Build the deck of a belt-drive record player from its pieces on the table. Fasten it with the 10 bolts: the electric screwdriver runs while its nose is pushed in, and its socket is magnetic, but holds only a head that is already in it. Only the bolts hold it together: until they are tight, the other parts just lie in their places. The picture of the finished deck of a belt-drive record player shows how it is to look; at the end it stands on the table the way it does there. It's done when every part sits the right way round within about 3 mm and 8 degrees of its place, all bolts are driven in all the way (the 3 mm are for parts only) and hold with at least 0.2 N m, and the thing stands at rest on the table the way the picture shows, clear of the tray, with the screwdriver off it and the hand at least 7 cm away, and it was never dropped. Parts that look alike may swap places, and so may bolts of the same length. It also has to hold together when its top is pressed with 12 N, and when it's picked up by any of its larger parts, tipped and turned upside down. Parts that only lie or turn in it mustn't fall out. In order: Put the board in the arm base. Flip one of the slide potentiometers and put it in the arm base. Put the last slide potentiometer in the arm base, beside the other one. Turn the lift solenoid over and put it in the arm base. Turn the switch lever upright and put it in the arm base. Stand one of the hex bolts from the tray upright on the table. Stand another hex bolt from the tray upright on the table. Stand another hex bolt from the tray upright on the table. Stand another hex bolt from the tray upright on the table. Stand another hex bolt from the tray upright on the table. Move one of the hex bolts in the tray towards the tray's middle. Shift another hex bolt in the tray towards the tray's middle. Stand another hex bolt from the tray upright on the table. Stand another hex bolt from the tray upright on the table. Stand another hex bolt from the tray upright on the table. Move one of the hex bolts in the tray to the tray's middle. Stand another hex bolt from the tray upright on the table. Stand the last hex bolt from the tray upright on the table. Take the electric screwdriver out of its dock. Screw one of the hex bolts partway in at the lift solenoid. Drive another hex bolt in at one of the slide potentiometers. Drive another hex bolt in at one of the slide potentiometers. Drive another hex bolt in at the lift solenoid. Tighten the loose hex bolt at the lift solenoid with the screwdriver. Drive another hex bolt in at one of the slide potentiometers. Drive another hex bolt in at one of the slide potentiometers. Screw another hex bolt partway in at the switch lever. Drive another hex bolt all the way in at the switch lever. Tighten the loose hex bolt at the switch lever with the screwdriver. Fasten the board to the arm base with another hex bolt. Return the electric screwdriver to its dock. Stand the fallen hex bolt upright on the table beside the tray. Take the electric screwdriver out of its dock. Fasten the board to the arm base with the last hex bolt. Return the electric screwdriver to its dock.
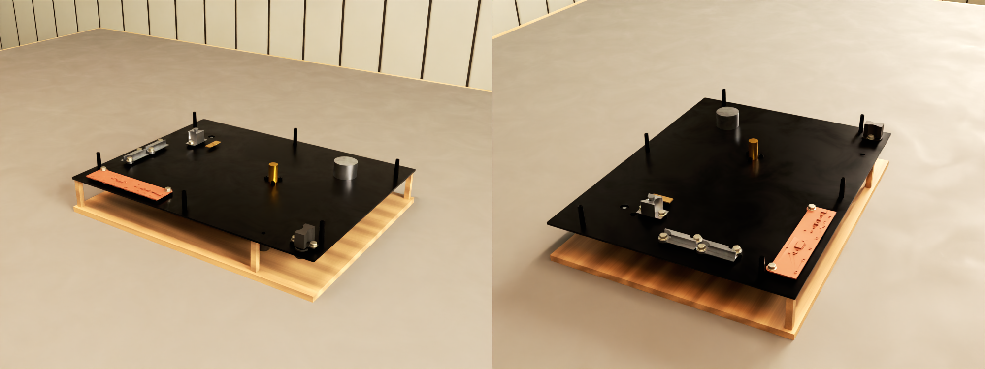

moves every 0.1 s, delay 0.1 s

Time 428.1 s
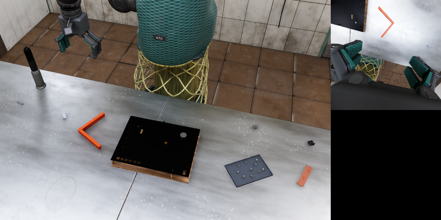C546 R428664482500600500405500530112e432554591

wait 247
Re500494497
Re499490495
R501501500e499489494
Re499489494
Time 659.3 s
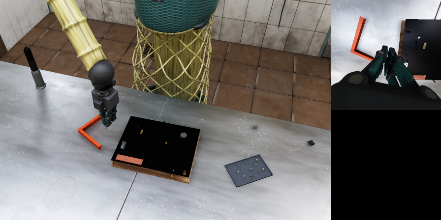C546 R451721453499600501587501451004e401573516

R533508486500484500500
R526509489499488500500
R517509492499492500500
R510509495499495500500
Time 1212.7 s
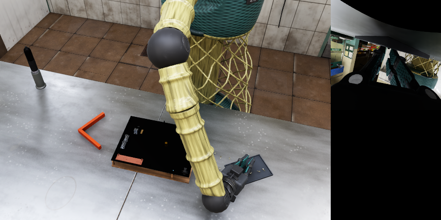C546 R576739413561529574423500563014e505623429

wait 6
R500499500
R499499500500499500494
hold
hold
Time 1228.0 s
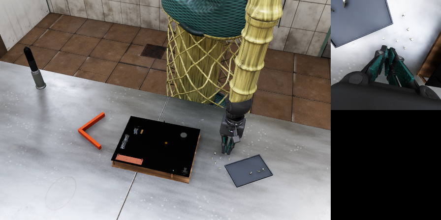C546 R562741434497600496405499532007e565564448

R500500500
hold
hold
hold
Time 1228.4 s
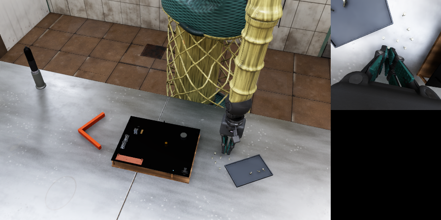C546 R562741434497600496405499532007e565564448

hold
hold
hold
hold
hold
hold
R500499501
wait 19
R500500500500500500506
hold
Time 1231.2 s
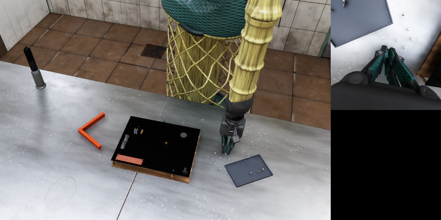C546 R562741434497600496405499532007e565564448

hold
hold
R501499500
R501497500
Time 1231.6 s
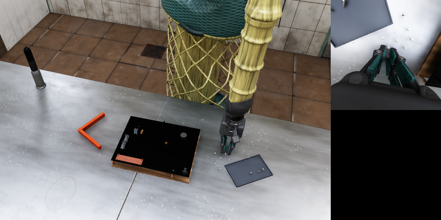C546 R562741434497600496405499532013e565564448

R500495501
R500494501
R501492501
R501489500
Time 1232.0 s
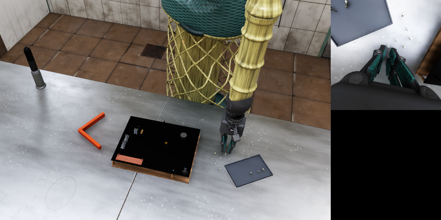C546 R562739434497600496405499532013e564562449

R501488499501501500505
R502489497505502499500
R504490492509503497505
R506491487513504495500
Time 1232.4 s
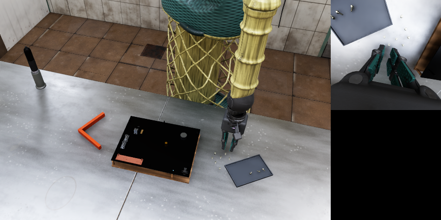C546 R563735433498600500406498533020e561558450

R507493485516505493505
R508495485517506493500
R508496485517506493504
R509497485516506492500
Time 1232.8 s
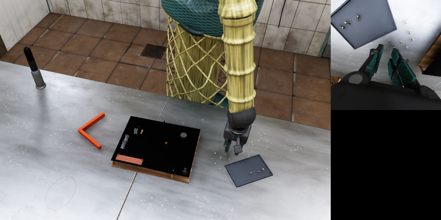C546 R566732427508597523408498540028e539560444

R509498484516506491505
R508498484516506491500
R508499484516506491504
R508499485516507491500
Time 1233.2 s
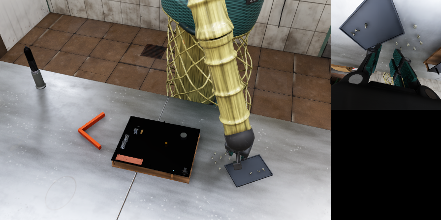C546 R569731420523587543412499548037e522572438

R509499485516507490505
R509499485516506489500
R509500485515506489500
R509502484515506489500
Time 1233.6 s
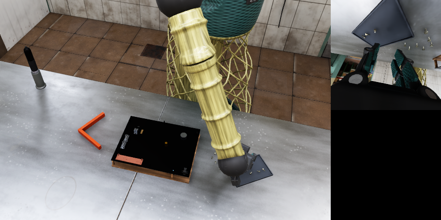C546 R573730414539570559417499555042e512587433

R509503485515506489500
R509504486514506489500
R509504488512506490500
R507504491509505492500
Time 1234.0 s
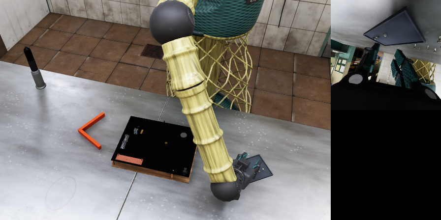C546 R576731407553550568421499562042e507605430

R505505494506504494500
R503506496505503496500
R502505498
R501503500
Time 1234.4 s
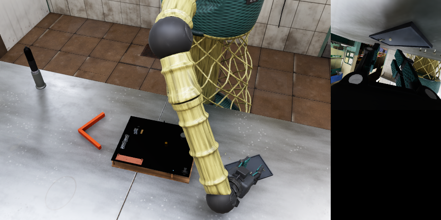C546 R578733404560539570424499565042e506615429

hold
hold
hold
hold
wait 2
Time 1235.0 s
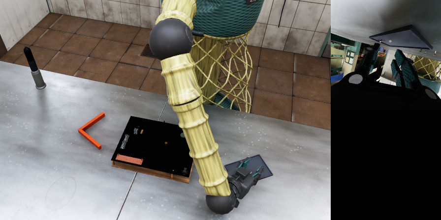C546 R578734404560539570425499566042e507617429

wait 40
R501501501501499499472
R502502502503498498500
R502504502504498497500
R502504502504498496500
R501503502504498497500
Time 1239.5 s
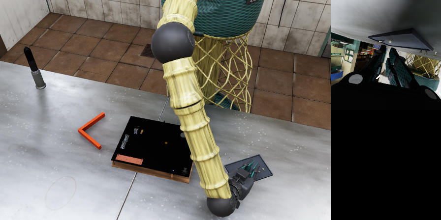C546 R578735404560535572423499564015e508620428

R502503503503498497500
R502504503502498498500
R502504503
R502503501
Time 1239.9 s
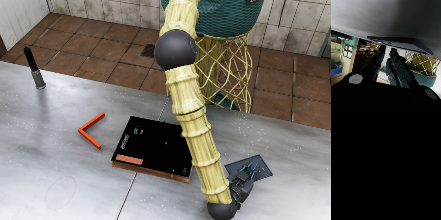C546 R579737405559529576421500561014e510625428

R501503501
R500503501
R500502501
R501502500
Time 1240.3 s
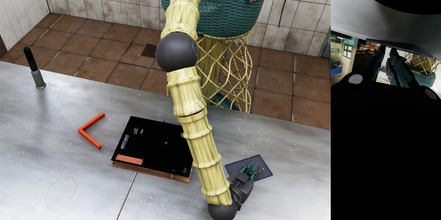C546 R579738406559529576421500561014e511627428

R501502500
R501502501
R500500501
hold
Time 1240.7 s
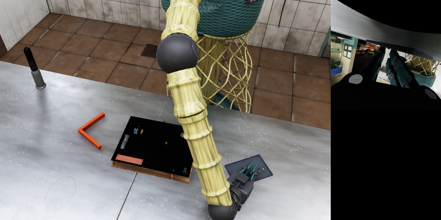C546 R579739406559529576421500561014e511627428

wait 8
R500499500
R500498500500500500494
hold
hold
R501500501500500500497
